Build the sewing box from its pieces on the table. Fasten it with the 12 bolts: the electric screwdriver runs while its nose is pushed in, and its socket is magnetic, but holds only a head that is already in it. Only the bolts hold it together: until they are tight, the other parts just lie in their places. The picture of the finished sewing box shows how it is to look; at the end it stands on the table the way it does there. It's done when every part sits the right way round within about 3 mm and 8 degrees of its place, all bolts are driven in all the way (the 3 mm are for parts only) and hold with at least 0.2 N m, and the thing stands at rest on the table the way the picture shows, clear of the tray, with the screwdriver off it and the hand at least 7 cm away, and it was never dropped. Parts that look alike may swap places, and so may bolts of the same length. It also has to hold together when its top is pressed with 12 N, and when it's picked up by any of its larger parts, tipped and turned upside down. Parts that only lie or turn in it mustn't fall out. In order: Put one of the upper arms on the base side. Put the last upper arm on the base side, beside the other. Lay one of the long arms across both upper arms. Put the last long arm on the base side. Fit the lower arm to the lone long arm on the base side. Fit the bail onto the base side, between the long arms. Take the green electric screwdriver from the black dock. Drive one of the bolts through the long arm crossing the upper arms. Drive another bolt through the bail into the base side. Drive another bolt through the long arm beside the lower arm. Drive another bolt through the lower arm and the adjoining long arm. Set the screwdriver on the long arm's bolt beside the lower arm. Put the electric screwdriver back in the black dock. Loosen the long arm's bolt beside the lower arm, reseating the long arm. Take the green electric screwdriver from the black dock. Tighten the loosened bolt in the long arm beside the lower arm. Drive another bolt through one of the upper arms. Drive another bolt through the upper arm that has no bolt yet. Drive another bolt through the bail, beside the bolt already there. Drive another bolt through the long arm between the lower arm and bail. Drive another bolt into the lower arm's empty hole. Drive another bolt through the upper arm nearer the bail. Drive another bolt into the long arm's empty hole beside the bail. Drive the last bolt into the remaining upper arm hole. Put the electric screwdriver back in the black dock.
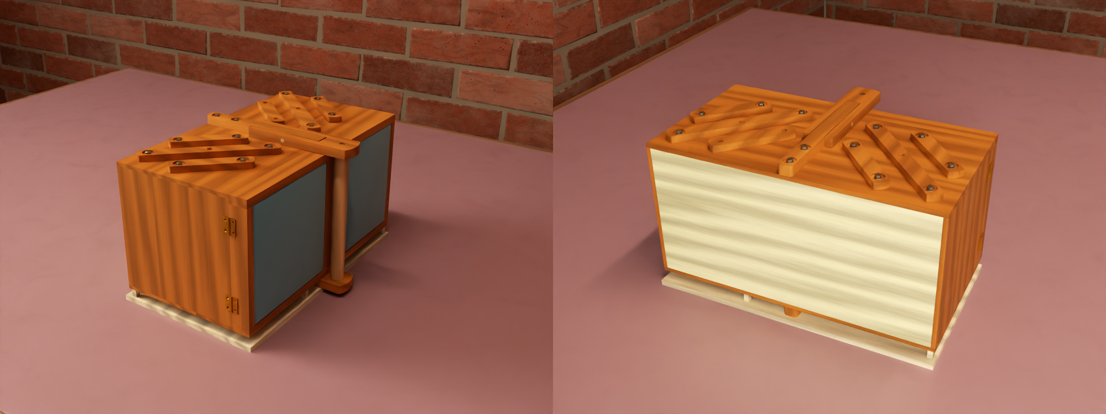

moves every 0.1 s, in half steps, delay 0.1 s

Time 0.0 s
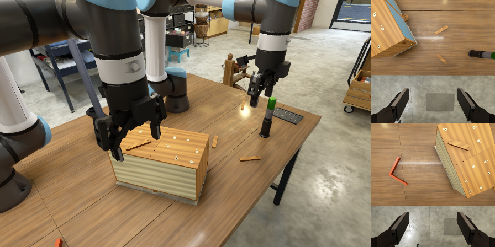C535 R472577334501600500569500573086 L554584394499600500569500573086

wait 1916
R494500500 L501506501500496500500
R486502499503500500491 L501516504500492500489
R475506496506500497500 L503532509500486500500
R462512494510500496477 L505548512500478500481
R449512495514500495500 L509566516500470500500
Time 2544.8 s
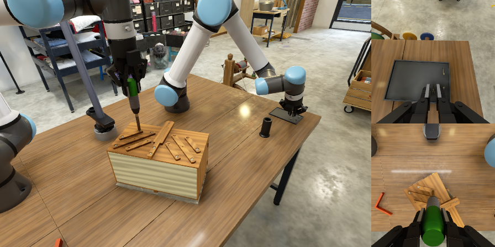C535 R454576400501600500569500572031 L629649479533587537574500433010

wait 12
R500502500
hold
hold
R500504500
hold
R501504499
hold
R500506500
hold
R500506500
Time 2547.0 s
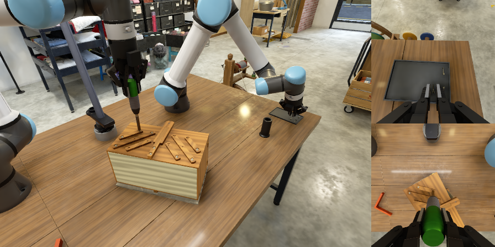C535 R454576400501600500569500572031 L629649479533587537574500433010

R500506500
hold
R499508501
hold
hold
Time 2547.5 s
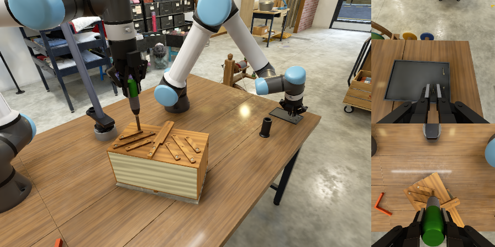C535 R454576400501600500569500572031 L629649479533587537574500433010

hold
R500506500
hold
hold
hold
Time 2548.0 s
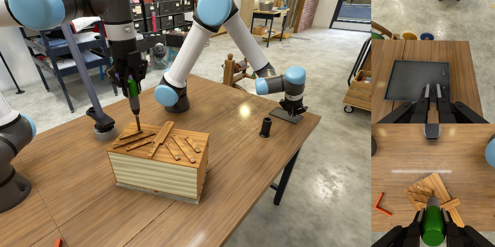C535 R454576400501600500569500572031 L629649479533587537574500433010

hold
hold
hold
hold
hold
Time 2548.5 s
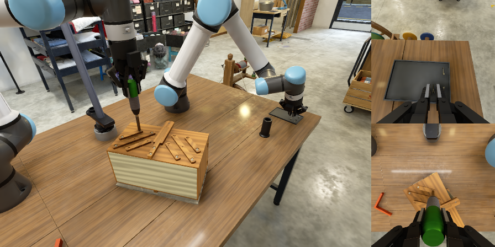C535 R454576400501600500569500572031 L629649479533587537574500433010

hold
hold
hold
hold
hold
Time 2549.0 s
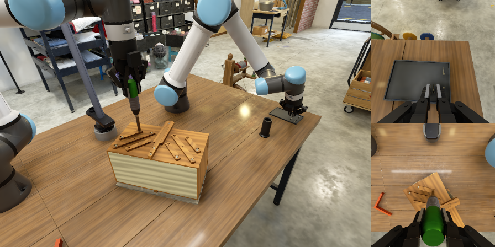C535 R454576400501600500569500572031 L629649479533587537574500433010

hold
hold
R499506499
hold
R500506500
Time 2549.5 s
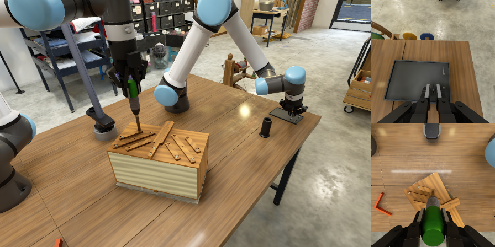C535 R454577400501600500569499572031 L629649479533587537574500433010

hold
hold
hold
hold
hold
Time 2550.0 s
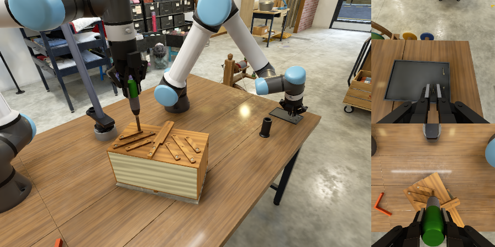C535 R454577400501600500569500572031 L629649479533587537574500433010

hold
hold
hold
hold
hold
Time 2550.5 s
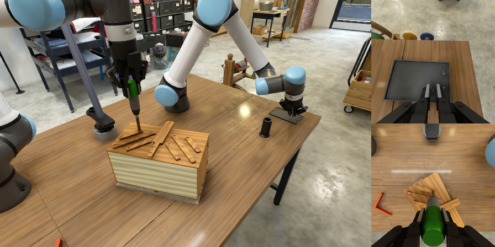C535 R454577400501600500569500572031 L629649479533587537574500433010

hold
hold
hold
hold
hold
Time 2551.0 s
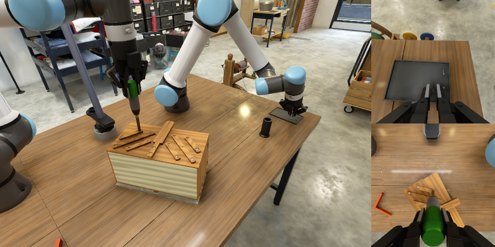C535 R454577400501600500569500572031 L629649479533587537574500433010

hold
hold
hold
hold
hold
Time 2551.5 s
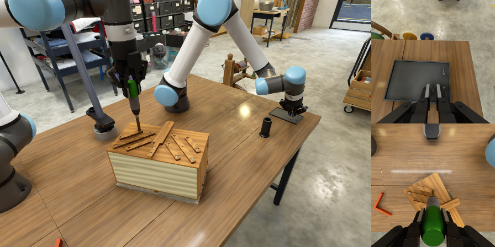C535 R454577400501600500569500572031 L629649479533587537574500433010

hold
hold
R500506500
hold
R500506500
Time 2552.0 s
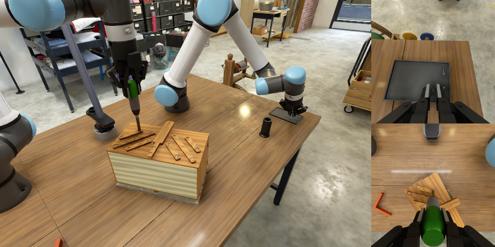C535 R454577400501600500569500572031 L629649479533587537574500433010

R500506500
hold
R500506500
hold
R500508500
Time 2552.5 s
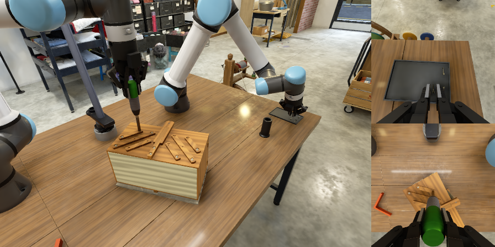C535 R454577400501600500569500572031 L629649479533587537574500433010

hold
hold
hold
hold
hold
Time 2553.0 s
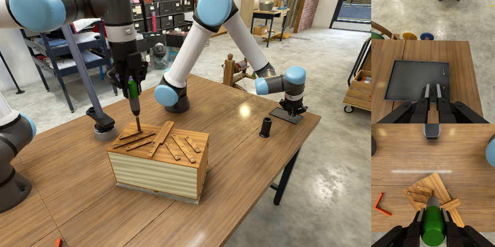C535 R454577400500600500569500572031 L629649479533587537574500433010

hold
R499508501
hold
R499506499
hold
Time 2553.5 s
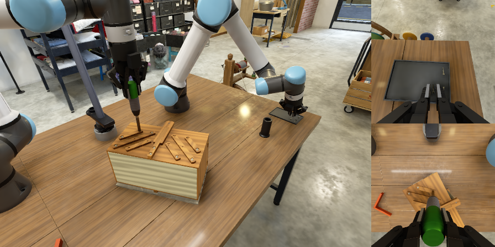C535 R454577400501600500569500572031 L629649479533587537574500433010

hold
hold
hold
R500506500
hold
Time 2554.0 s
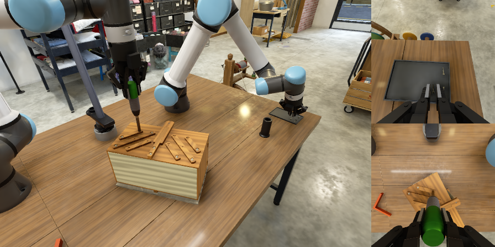C535 R454578400501600500569499572031 L629649479533587537574500433010

hold
hold
R500508500
hold
hold
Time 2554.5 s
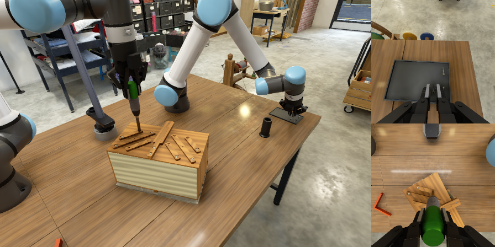C535 R454578400501600500569500573031 L629649479533587537574500433010

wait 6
R499508499
hold
R500508500
hold
hold
hold
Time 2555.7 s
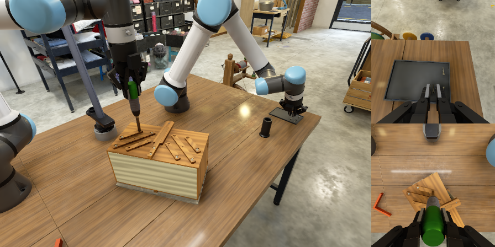C535 R454578400501600500569500572031 L629649479533587537574500433010

hold
hold
hold
R500508500
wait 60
L500502500
L500506500
L500512500
L500514500
L500514500
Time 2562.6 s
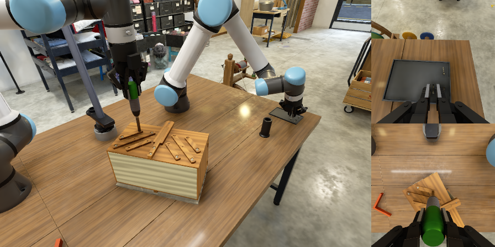C535 R454578400501600500569500572031 L629651478533587537574500433010

L499512499
L499510499
L501508499
hold
L500502500
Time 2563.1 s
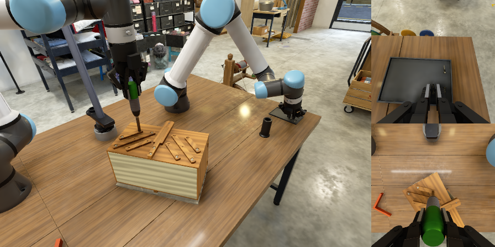C535 R454578400501600500569500572031 L629654478533587537574500433010

hold
L500500500500498500490
hold
L500500500500500500500
hold
hold
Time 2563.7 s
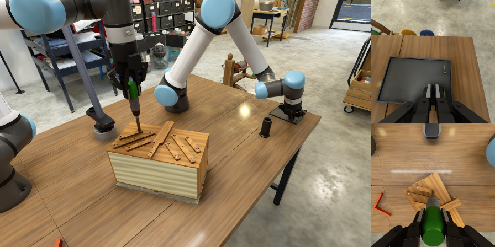C535 R454578400501600500569500572031 L629654478533587537574500433006

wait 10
L500498500
L500496500
L500492500500494500500
L501488501500484500500
L501490501500470500500
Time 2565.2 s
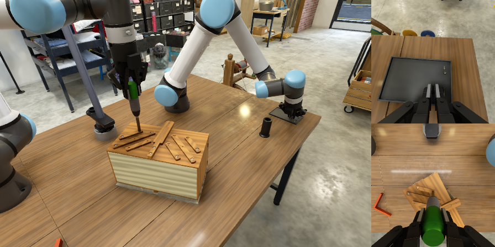C535 R454578400501600500569500572031 L630653478532587538577500436006

L500496500500456500500
L500502500501456501500
L499506501501464501500
L497508500500478500500
L500508500500490500500
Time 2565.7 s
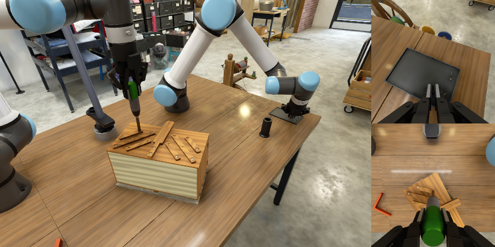C535 R454578400501600500569500572031 L630652479517587547594500466006

L500508500
hold
L500502500
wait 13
L500502500500500500515
L500502500500500500504
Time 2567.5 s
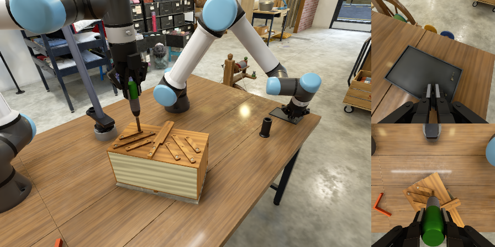C535 R454578400501600500569500572031 L629654479515587547595501468006

hold
hold
L501500499
L501498499
L500494500
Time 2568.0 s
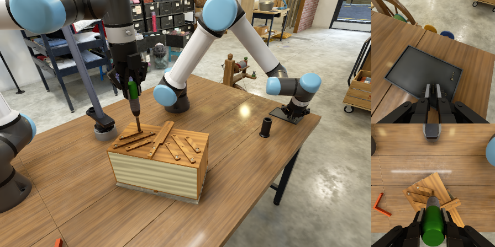C535 R454578400501600500569500572031 L629654479515587547595501468010

L500486500
L500480497503500500500
L499478496510498499500
L496478493517498495500
L495480488524498494500
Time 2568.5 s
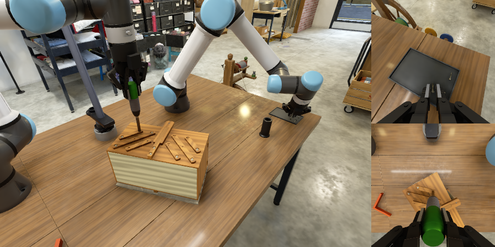C535 R454578400501600500569500572031 L629650478516585550595501469010

L494482484533498491500
L494488481539500489500
L495496483537502487500
L498506489532502490500
L499510493524502491500
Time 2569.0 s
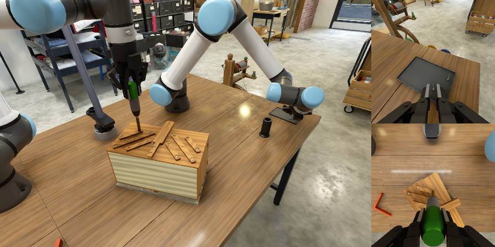C535 R454578400501600500569500572031 L628646474522565572595501469010

L500514497517502492500
L500514500510502496500
L501514504504500499500
L503508503
L501506501
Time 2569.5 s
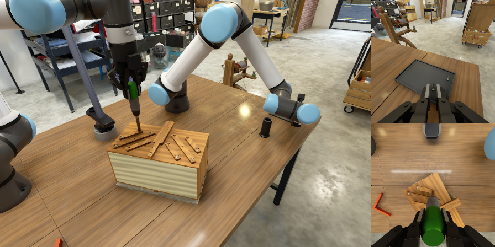C535 R454578400501600500569500572031 L628649474527554580595501468010

hold
hold
hold
hold
hold
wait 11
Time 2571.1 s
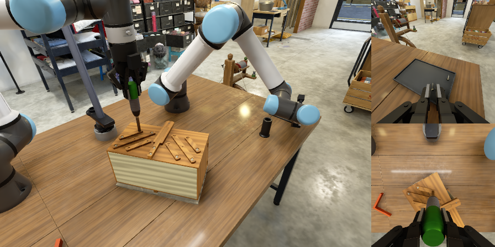C535 R454578400501600500569500572031 L628650474526554580595501468010

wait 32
L500502503
L503504506
L504510510
L504512513
L504512513500498500500
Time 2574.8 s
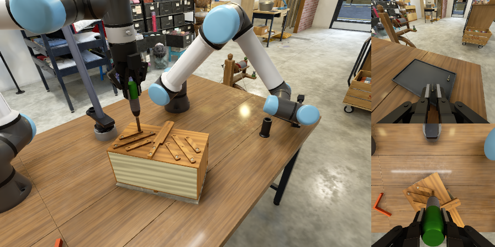C535 R454578400501600500569500572031 L628651475526554580595501468010

L504512510
L500510506
L500508503
hold
L500504500
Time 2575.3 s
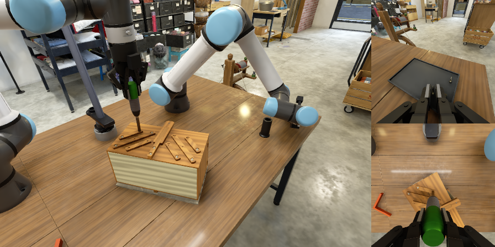C535 R454578400501600500569500572031 L629654477526554580595501469010

hold
hold
L500502500500500500490
hold
hold
hold
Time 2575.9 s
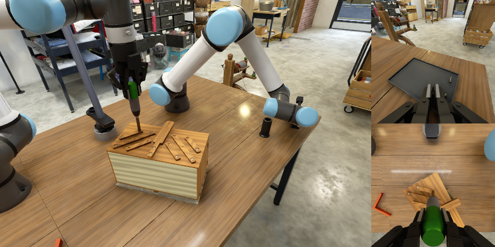C535 R454578400501600500569500572031 L629654477526553581595500469006

hold
hold
hold
hold
hold
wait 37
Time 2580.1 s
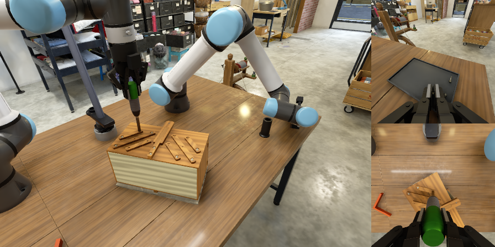C535 R454578400501600500569500572031 L629654477526553581595500469006

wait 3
L500500500
L500494500
L496482498
R500504500 L492472494499500501500
R500498500 L482464489493500504500
R500492500 L470456482488500505500
R500484500 L454452471483500508500
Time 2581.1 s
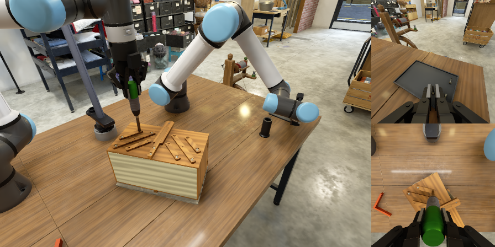C535 R454577400501600500569500572031 L627648476525555579595501469006

R499472499 L442448464480500511500
R492464494 L438448459477500510500
R486466485 L437448458475500512500
R478468474 L434450455475500512500
R467470462 L431450452475500512500
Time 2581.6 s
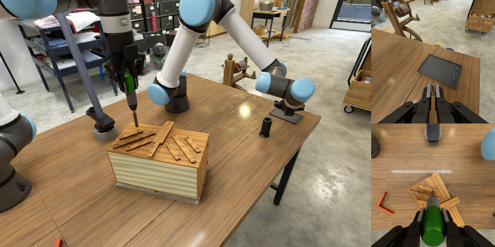C535 R452571398501600500569499572031 L612634466521571567594502467006

R457474450 L431452455477500513500
R447480440 L432454456478502512500
R440484433 L432454456478502512500
R438488430 L431452455478500512500
R439490431 L431450455478500512500
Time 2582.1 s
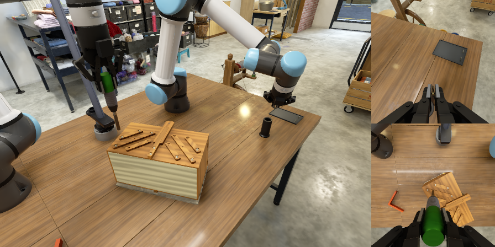C535 R439565384501600501569499572031 L593621454515585550593504465006

R443490436 L431450455480502511500
R454494444 L431450455480502511500
R462498456 L430450456480500511500
R473500471 L432452456481500509500
R482498481 L434454455481502509500
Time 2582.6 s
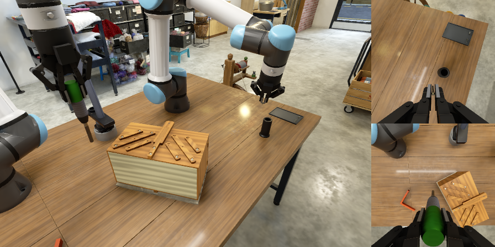C535 R425563368501600501569499572031 L573608442508594533593506463006

R492498488 L432458454481502509500
R497498497 L430460453481502509500
L428470452483502508500
L427482450483502508500
L427494450484502509500
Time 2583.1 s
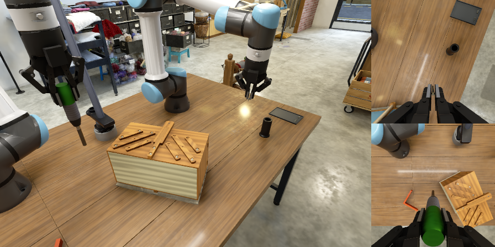C535 R423563365501600500569500572031 L552596428502599516591505459006

L426498449483502508500
L421502445483502508500
L417504443483502508500
L417506446483502508500
L420508449480502508500
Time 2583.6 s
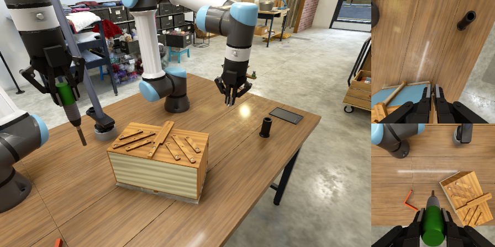C535 R423563365501600500569500572031 L533596415496600503590505457006

L418510450480502508500
L417508449481502506500
L417506449483502508500
L419504447483502508500
L419506447480502508500
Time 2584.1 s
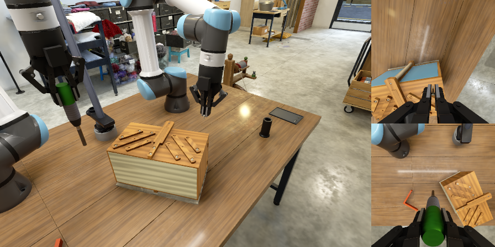C535 R423563365501600500569500572031 L510598401490599487589503455006

L420508449480502508500
L424510450480502508500
L431514452483502508500
L444520460486502505500
L456524470488502505500
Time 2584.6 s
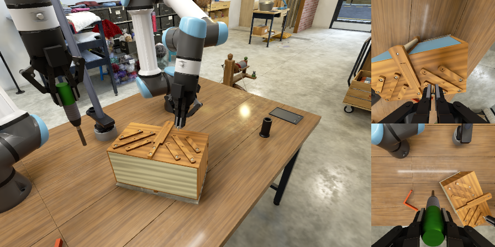C535 R423563365501600500569500572031 L487601387483594471588501453006

L474524481491500503500
L488524490496500501500
L496520496
L500514497499500501500
L501506499
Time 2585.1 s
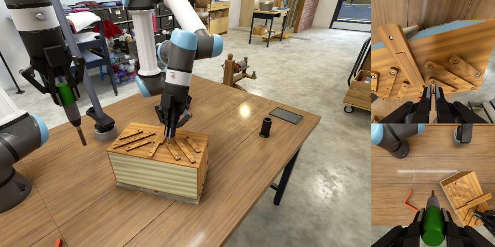C535 R423563365501600500569500572031 L482607383481592467588501452006

hold
hold
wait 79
L500502500
L500504500
L501506499
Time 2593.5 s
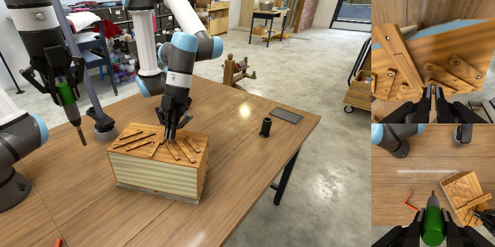C535 R423563365501600500569500572031 L482608383481592466588501452006

L501506499
L501506499
L500506500
L501504501
L500502500
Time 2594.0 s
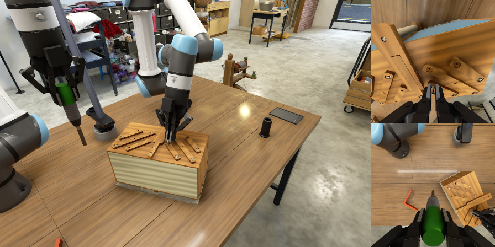C535 R423563365501600500569500572031 L483609383481592466588501452006

L500502500
hold
L503502500
hold
L500502500
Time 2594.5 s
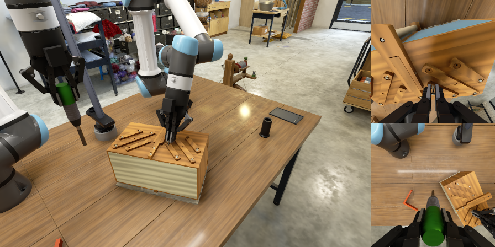C535 R423563365501600500569500572031 L483610383481592466588501452006

hold
hold
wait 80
L500502500
L500504500
hold
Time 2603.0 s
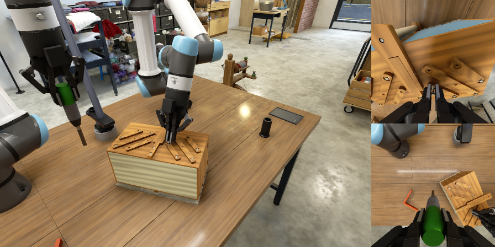C535 R423563365501600500569500572031 L483610383481592466588501452006

R504498502 L500500500500500500515
R511498503 L500500500500500500504
R524498505
R538498509 L500500500
R555498512
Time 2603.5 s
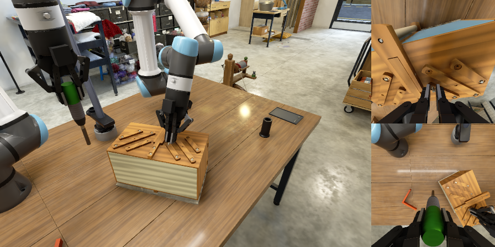C535 R427563366500600500569500572031 L483611383481592466588501452010

R571498518
R581500520 L500498500
R587500520 L501496501
R590500520 L503490503
R588502519 L504482504
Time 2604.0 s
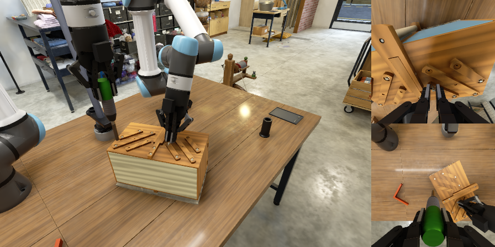C535 R448563371500600499569500572031 L483610383481592466588501452010

R587506518 L510476507501496501500
R588510519 L519472515501492504500
R586512519 L533472524503486506500
R579514517 L548478532505478509500
R566516512 L561486539507472513500
